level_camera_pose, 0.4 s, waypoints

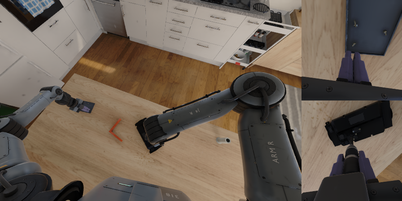R 22 641 28, 0 100 0, -36 -1 93, 30. L -534 811 244, 20 98 -7, 32 0 95, 6. Base. Head 10 68. Camera 855, 0 93 38, 100 0 0
R506660257500600500464499593030 L367703311520598493532500595006 B500500500 E500500

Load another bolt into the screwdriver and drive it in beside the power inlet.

R506660257500600500464499593001 L366704311519598493532500595008 E501500
